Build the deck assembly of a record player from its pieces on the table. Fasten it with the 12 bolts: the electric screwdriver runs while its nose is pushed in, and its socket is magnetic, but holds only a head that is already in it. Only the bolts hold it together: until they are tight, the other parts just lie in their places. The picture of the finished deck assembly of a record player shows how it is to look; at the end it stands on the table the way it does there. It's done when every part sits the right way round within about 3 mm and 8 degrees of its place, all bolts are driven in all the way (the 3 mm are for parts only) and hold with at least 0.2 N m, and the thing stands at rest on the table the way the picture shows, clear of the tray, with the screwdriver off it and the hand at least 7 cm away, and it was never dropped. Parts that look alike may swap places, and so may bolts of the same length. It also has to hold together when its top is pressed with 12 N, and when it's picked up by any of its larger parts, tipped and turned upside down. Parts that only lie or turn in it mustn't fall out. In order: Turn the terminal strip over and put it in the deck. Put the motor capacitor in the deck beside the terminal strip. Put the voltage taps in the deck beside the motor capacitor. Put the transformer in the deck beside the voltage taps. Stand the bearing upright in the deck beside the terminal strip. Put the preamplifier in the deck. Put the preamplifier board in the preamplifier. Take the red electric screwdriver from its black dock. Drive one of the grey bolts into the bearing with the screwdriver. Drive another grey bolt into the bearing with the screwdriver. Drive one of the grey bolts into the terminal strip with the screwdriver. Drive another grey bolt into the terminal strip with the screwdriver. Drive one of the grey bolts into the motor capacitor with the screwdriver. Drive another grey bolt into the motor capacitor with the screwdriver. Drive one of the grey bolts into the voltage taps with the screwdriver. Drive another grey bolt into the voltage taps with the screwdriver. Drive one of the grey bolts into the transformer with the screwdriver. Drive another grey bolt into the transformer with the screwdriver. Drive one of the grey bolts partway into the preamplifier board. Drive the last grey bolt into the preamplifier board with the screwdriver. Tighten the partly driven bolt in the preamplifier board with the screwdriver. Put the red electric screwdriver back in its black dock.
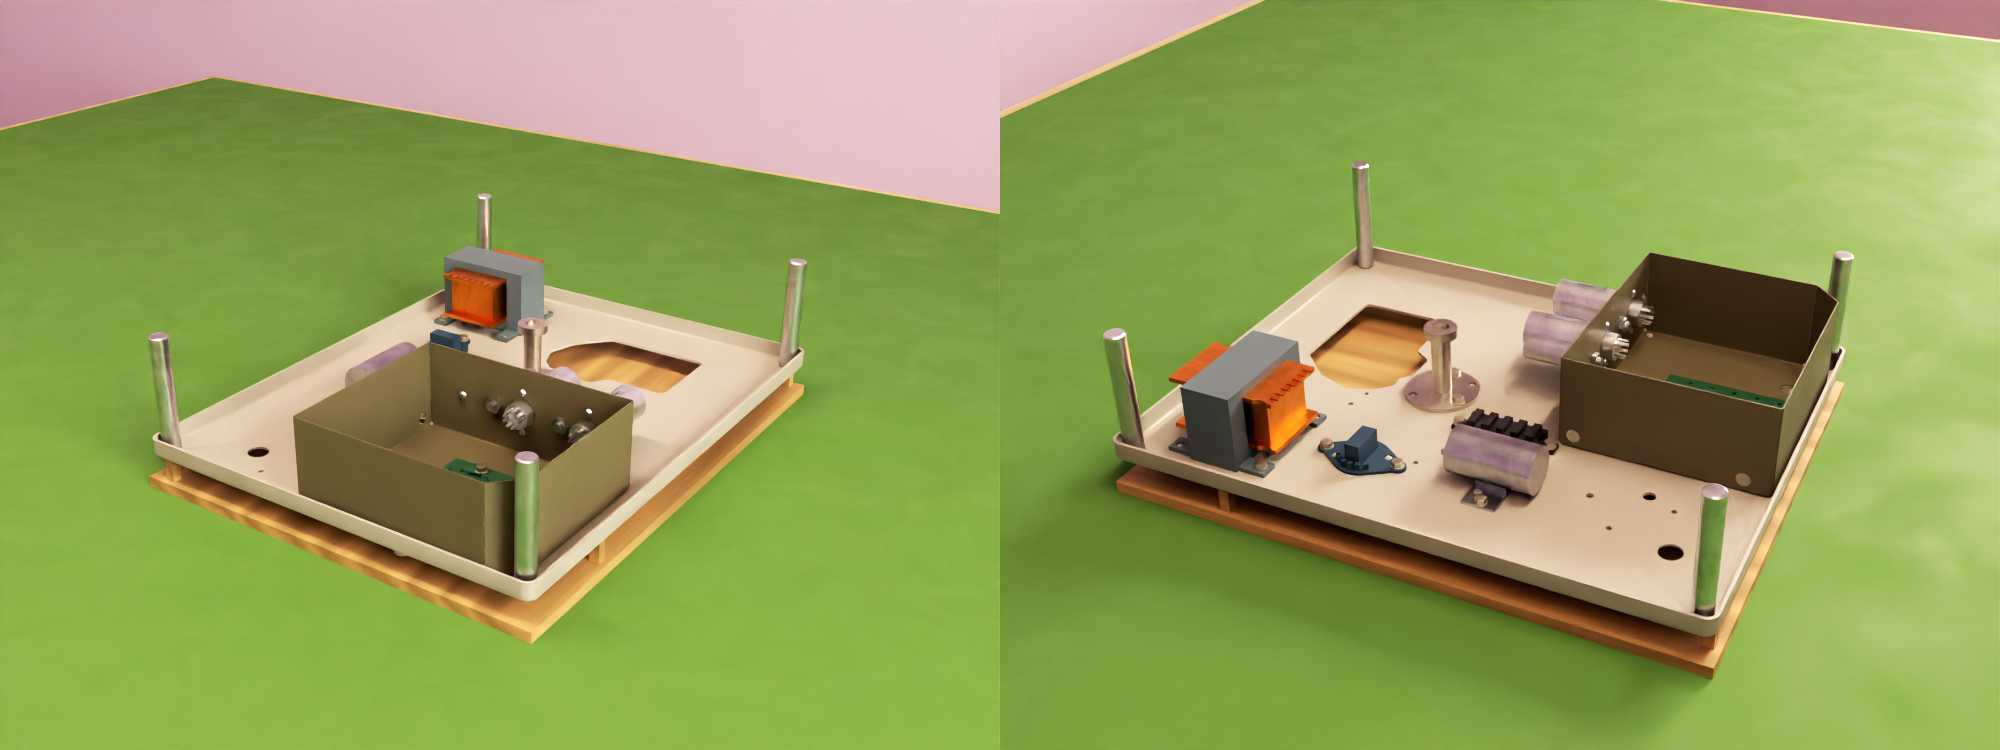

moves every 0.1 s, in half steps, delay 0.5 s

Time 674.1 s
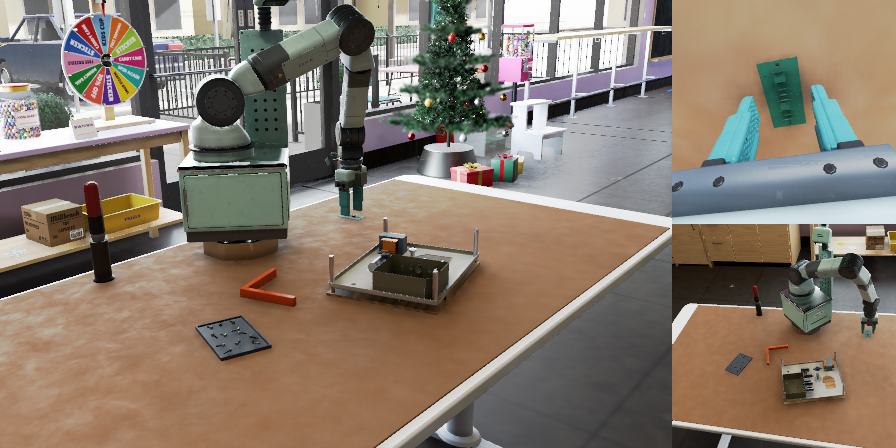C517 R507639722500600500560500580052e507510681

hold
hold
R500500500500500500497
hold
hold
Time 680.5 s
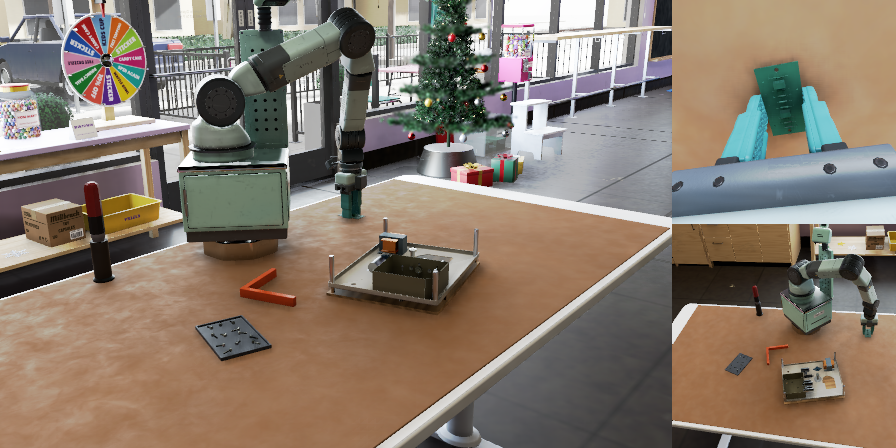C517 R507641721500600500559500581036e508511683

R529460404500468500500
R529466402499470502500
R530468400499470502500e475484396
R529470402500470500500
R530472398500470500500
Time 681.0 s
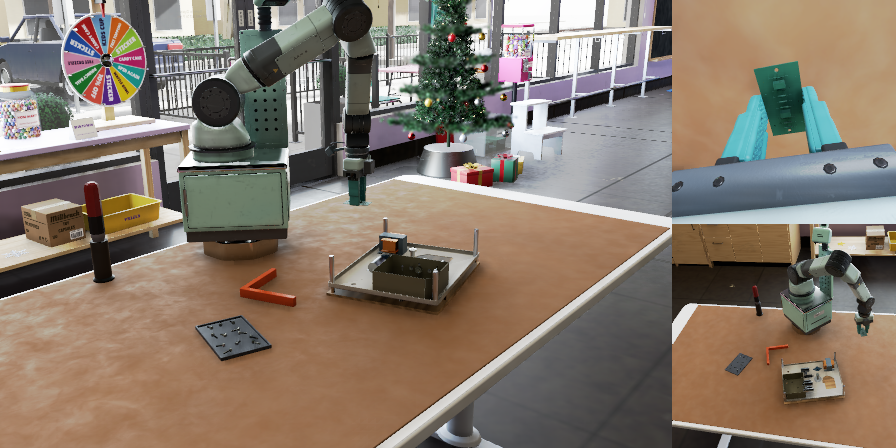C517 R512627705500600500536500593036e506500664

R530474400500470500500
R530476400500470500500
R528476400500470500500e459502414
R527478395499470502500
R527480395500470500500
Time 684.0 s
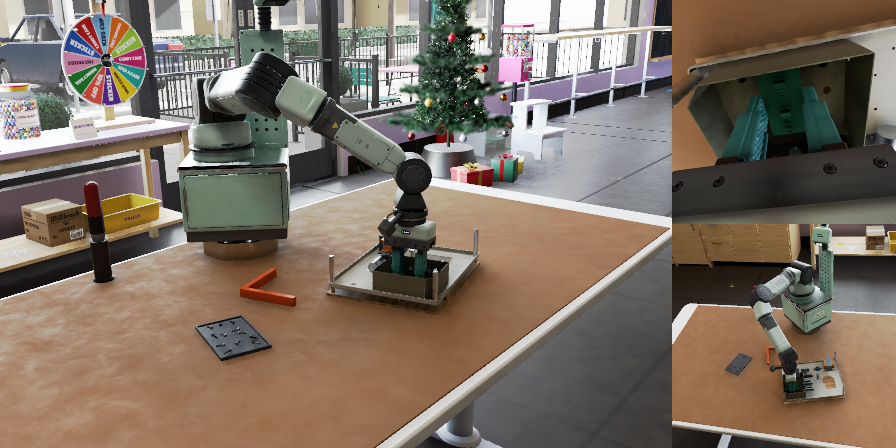C517 R533635571499600500411499545036e466532576

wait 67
R499502498
R499504498
R499504498
hold
R500504500
R500506500
R500506500
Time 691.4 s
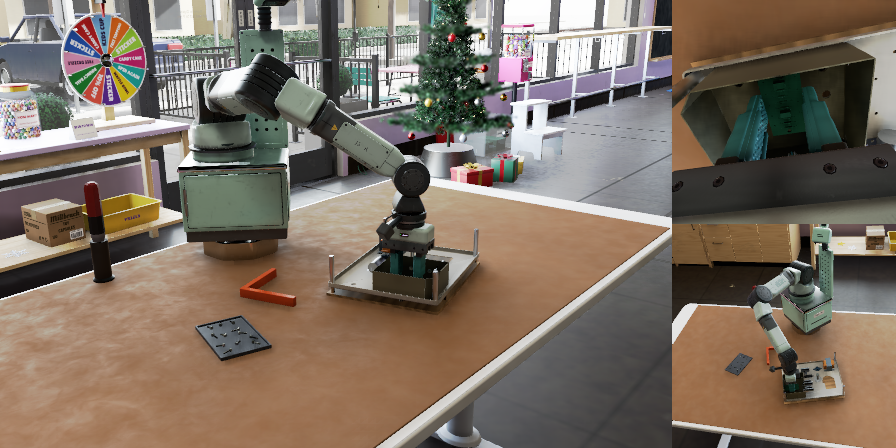C517 R533636571499600500411499545036e465533576

R500504500
hold
hold
hold
hold
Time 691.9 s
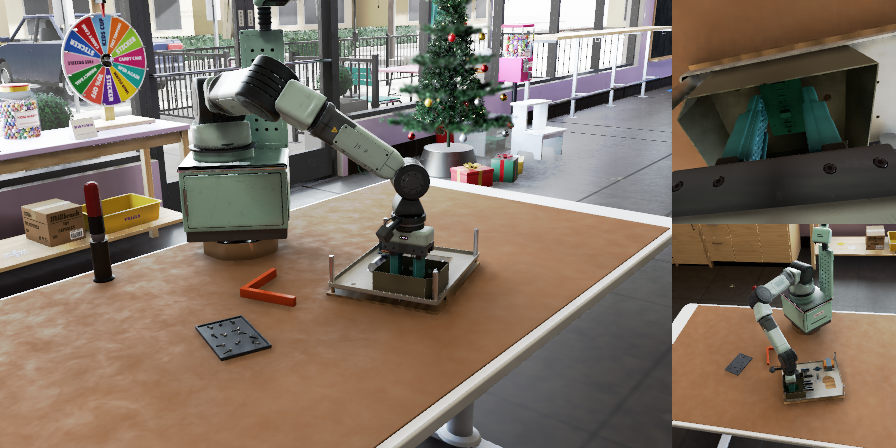C517 R533637571499600500411499545036e466533575

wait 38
R500504500500498500509
hold
hold
hold
hold
hold
hold
hold
hold
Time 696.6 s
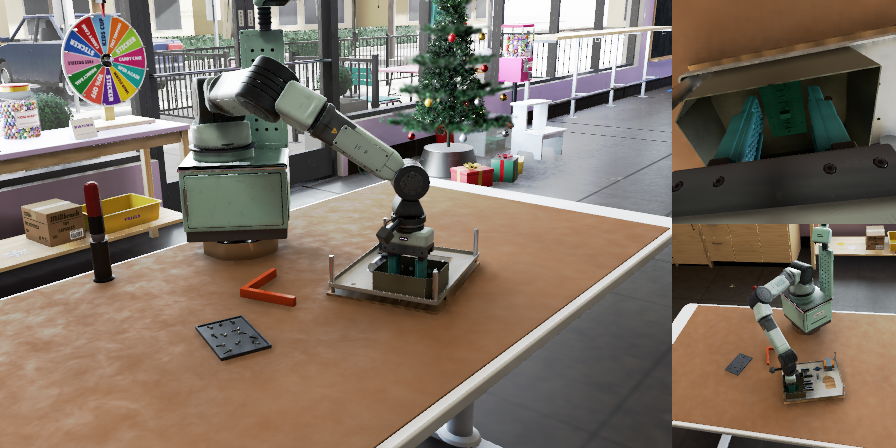C517 R533637571499600500410499544045e466534575

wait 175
R500498500
R498480499502504501500
R496458499501506502500
R485434500504514507500
R472420505507524512500e477452502
R450418507508532515500
R433422510510534515500
R418434512510532517500
R406440516507532519505
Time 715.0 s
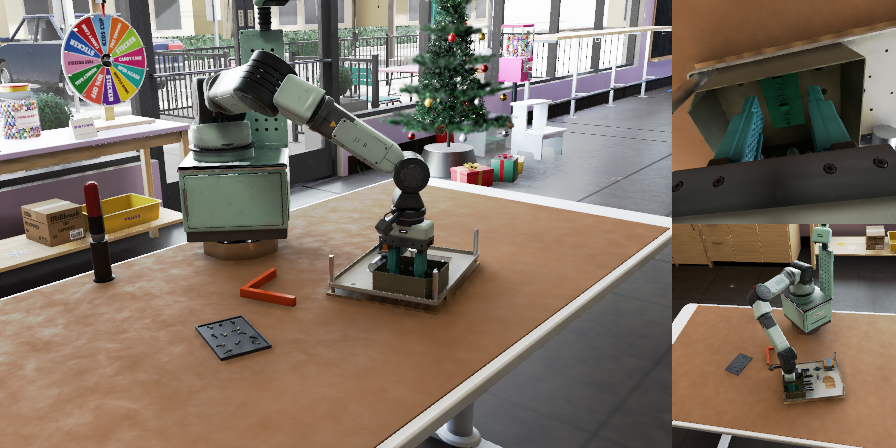C517 R532632571498600501412498547045e465531576

R402454516505530518500
R398460515505530518500e436454505
R398466515505528518500
R398468517505528518500
R393472518505528520500
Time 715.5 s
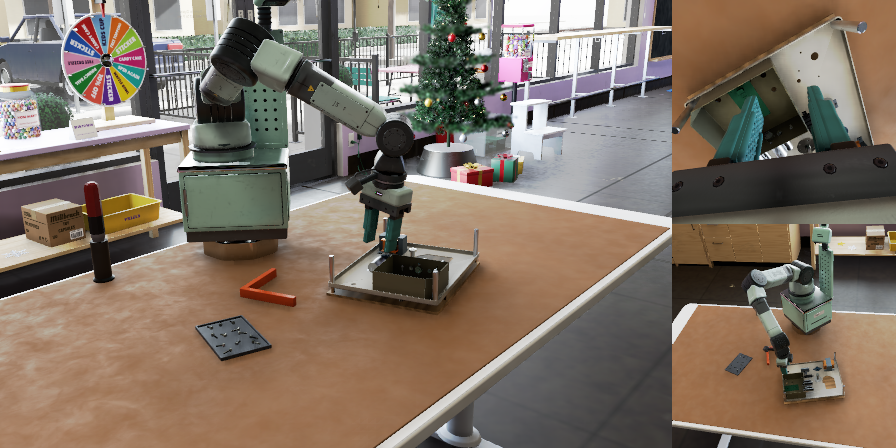C517 R516612573486599511429483569045e455516576

R393476518505528520500
R392480516503526519500e443466517
R392482516501526519500
R389484517500526521500
R391486520500526521500
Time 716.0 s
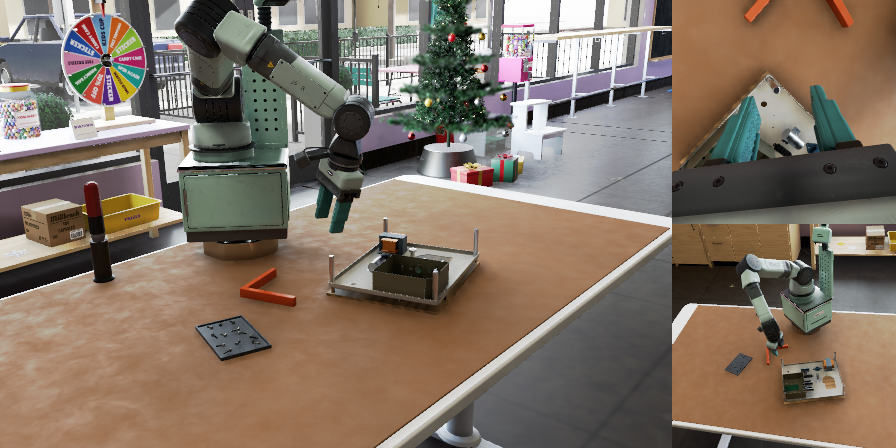C517 R490602578476595519453471583050e439503579

R391488520500524521500
R391490518500524523500e456478523
R391492518500524523500
R391494520500526523500
R391496520497524524500
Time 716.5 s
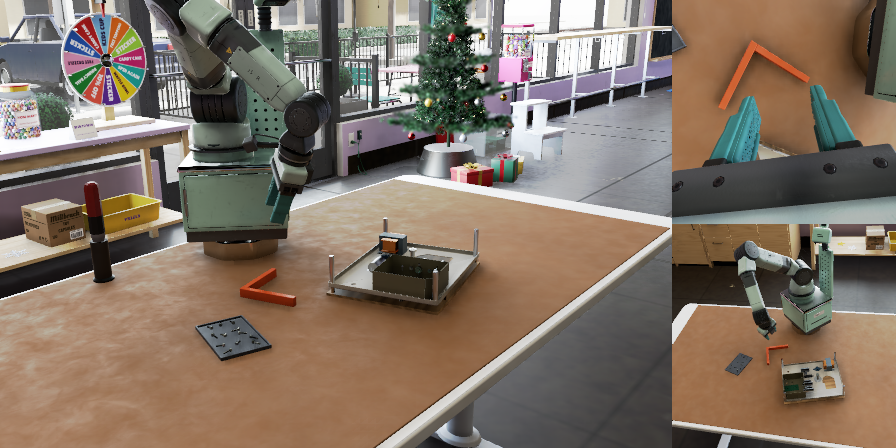C517 R462597582465590528480464591050e425492584

R391496520497522524500
R393496520496522524500
R390498521495522526500e466492518
R393502520495522526500
R394504523495520526500
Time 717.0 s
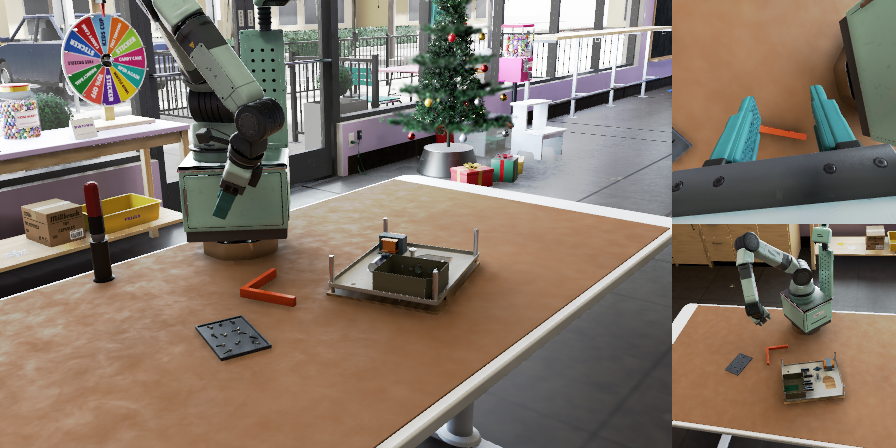C517 R434595587456582537508463593050e414486591

R394504523494520528500
R396506523494520528500
R396510525493520527500
R396514525492520529500e466520495
R403516527491518531500
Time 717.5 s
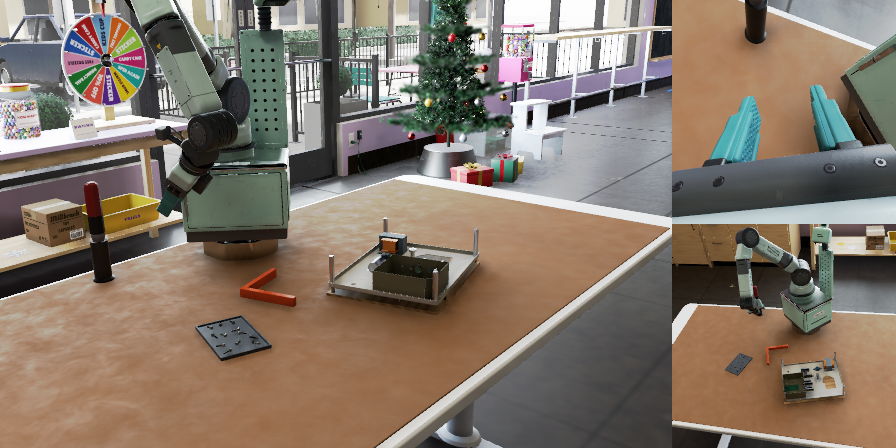C517 R406595593447573544534471589050e406483596

R409520529491518531500
R437520526494512523500
R459520522496508515500
R482512514
hold
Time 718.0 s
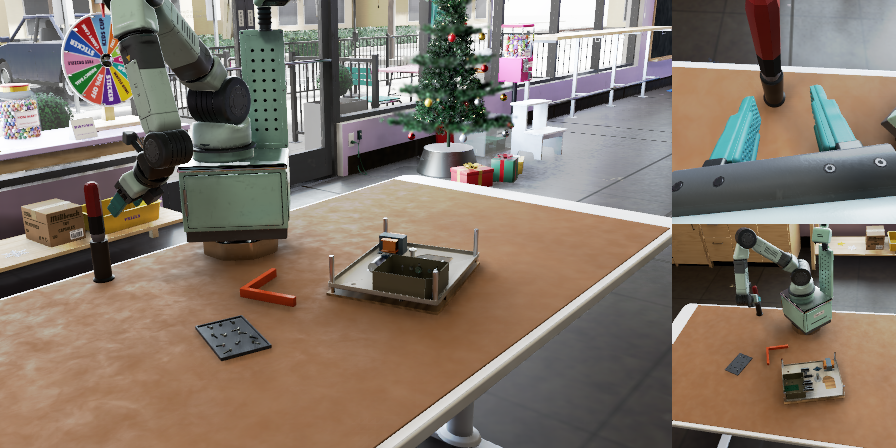C517 R378598600439561551556487582050e399485597

R498500499
hold
hold
hold
hold
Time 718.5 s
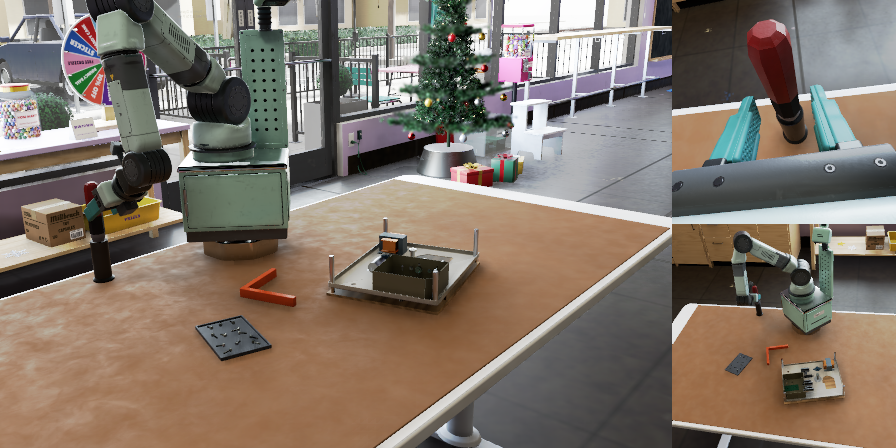C517 R366602606435554554563499577050e394491593

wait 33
R497504503
R489508509
R484512514
R484514514
R486514513498500499500
R487510511
R492506506
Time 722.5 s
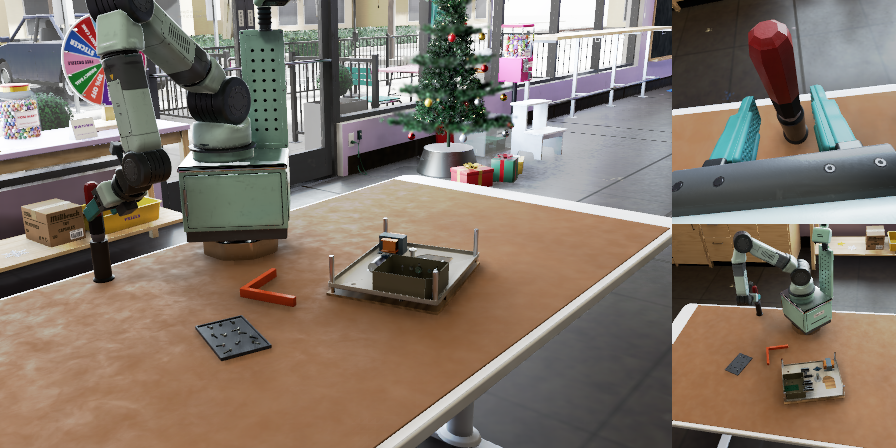C517 R366602606435554553563499578050e394492593

hold
R500500500
R500500500500500500460
R500500500500500500460
R500500500500500500460
